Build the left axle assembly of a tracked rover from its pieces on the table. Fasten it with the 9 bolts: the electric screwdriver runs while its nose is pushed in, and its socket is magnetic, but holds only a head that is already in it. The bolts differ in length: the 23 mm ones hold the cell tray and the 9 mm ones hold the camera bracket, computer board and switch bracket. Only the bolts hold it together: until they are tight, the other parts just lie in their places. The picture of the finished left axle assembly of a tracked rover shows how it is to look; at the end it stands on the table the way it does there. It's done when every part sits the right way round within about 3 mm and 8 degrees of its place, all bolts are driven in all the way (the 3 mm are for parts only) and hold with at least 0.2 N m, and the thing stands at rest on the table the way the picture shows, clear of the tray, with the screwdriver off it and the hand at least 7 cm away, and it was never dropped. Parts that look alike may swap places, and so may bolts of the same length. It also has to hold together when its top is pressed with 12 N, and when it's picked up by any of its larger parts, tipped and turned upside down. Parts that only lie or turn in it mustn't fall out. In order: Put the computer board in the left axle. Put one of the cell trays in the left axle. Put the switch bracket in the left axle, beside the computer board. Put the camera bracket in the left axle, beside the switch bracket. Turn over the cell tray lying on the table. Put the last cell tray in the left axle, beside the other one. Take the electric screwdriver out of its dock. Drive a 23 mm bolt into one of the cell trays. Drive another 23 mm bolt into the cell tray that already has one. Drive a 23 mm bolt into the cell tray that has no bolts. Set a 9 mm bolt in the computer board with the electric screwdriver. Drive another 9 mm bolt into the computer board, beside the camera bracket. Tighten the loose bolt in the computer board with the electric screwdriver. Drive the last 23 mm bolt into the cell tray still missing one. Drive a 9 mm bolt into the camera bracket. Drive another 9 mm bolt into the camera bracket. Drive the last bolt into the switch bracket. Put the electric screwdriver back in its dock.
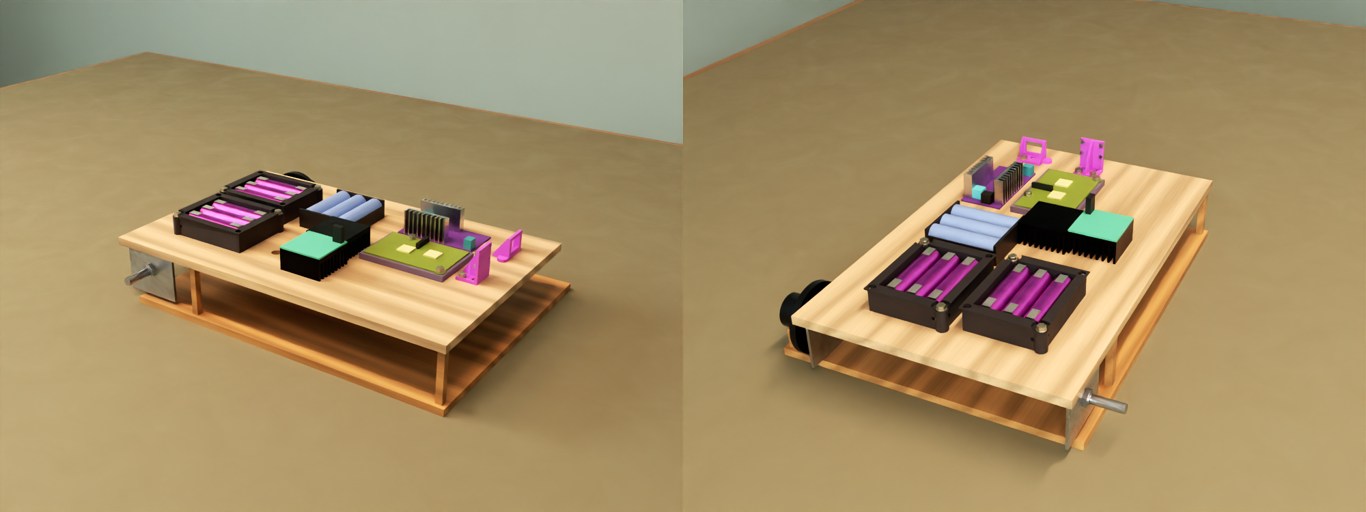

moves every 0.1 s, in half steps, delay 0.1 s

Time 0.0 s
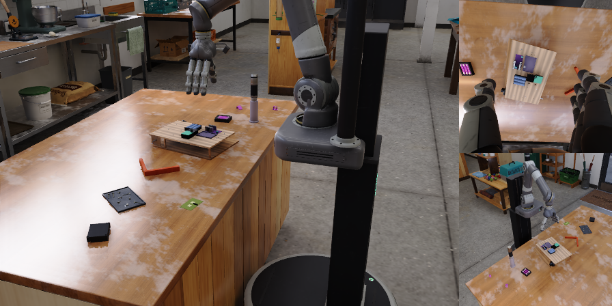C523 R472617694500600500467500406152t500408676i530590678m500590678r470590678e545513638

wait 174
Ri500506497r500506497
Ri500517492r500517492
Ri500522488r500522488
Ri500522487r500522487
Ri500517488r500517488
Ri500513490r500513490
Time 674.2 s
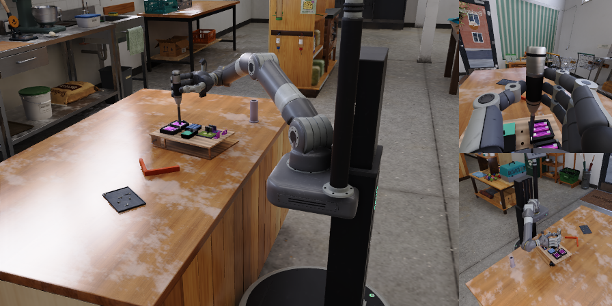C523 R443627717433499426426500567027t500472676i530522677m500522677r470522678e529598681

hold
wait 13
R500502500
R500506500
R500506500
R500506500
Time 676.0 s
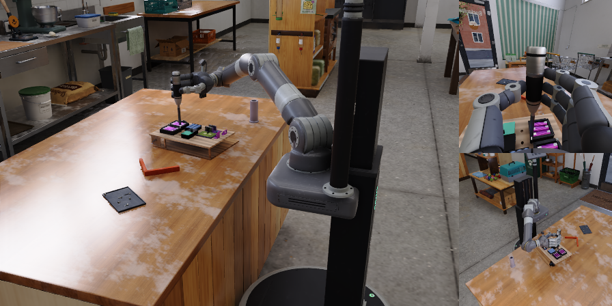C523 R443628717433499426426500567027t500472676i530522677m500522677r470522678e529598682

R500506498
R500506498
R500504498
R502504500
hold
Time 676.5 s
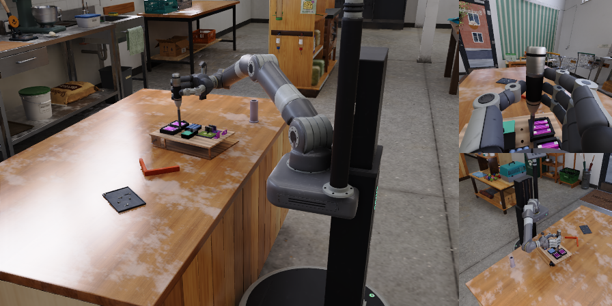C523 R443630717433499426426500567027t500472676i530522677m500522677r470522678e529599682

R500498500
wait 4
R500500498
hold
hold
hold
R502500500
hold
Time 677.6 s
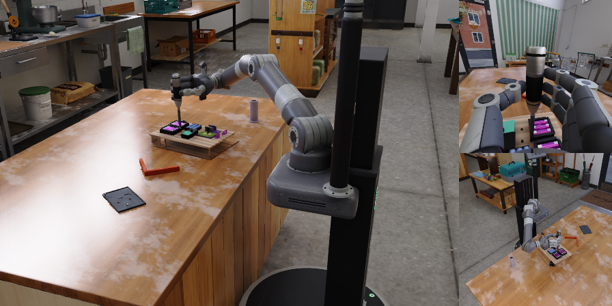C523 R443630717433499426426500567027t500472676i530522677m500522677r470522678e529599682

R500500500
hold
hold
hold
hold
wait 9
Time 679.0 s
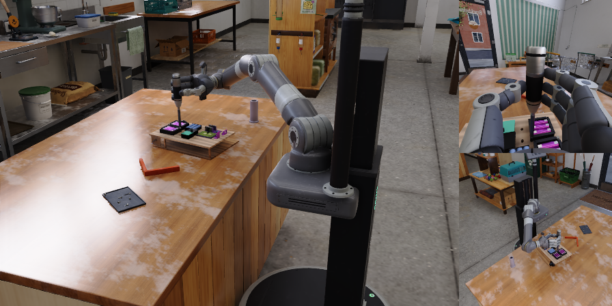C523 R443630717433499426426500567027t500472676i530522677m500522677r470522678e529599682

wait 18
Ri500486495
hold
hold
hold
hold
hold
R500502500
R500504500
R500506500
R500508500
R500508500
R500508500500500500500
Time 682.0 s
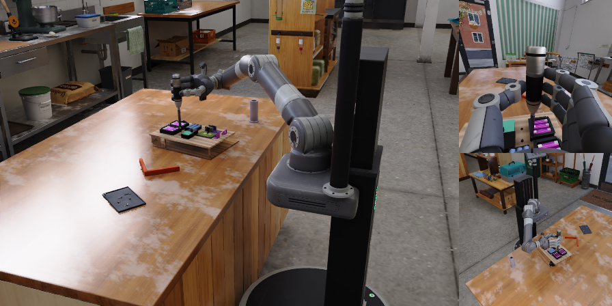C523 R443631717433499426426500567027t500472676i530522677m500522677r470522678e529600682

hold
hold
hold
hold
R500506500
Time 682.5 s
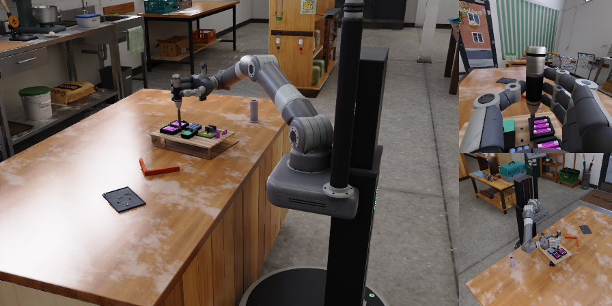C523 R443631717433498426426500567027t500472676i530522677m500522677r470522678e529600682

hold
hold
R500506500
hold
hold
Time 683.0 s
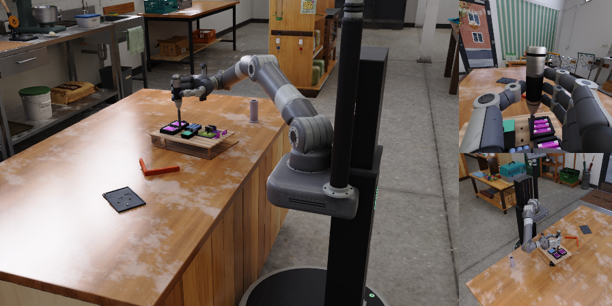C523 R443631717433498426426500567027t500472676i530522677m500522677r470522678e529600682

R500506500
R500508500
hold
hold
hold
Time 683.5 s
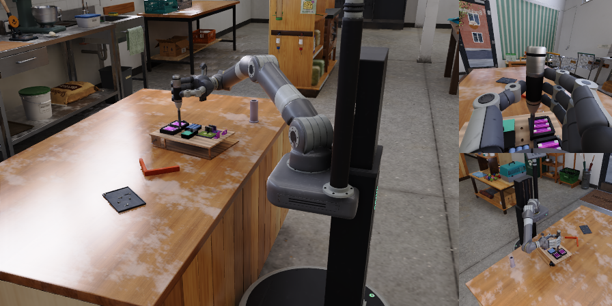C523 R444631717433498426426500567027t500472676i530522677m500522677r470522678e529600682

hold
R500508500
hold
hold
hold
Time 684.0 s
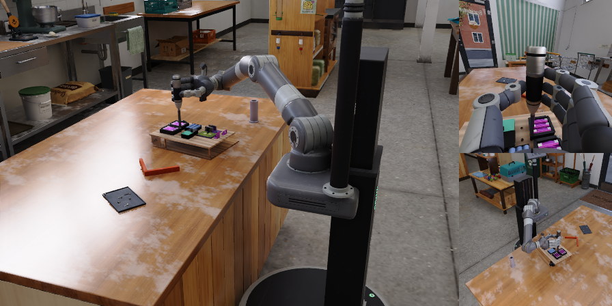C523 R444632717433498426426500567027t500472676i530522677m500522677r470522678e529600682

R498506500
hold
R500508500
hold
hold
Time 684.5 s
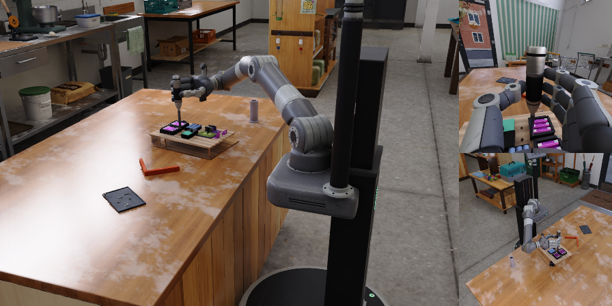C523 R444632717433498426426500567027t500472676i530522677m500522677r470522678e529601682

hold
R498508500
hold
hold
hold
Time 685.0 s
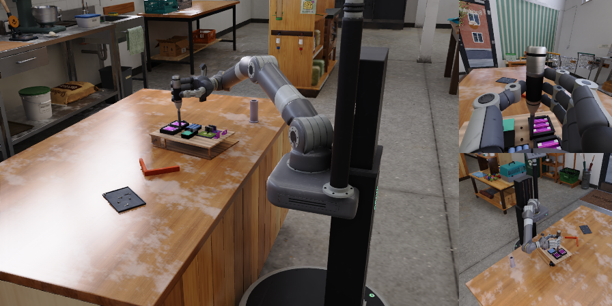C523 R443632717433498426426500567027t500472676i530522677m500522677r470522678e529601683

hold
R500506500
hold
hold
hold
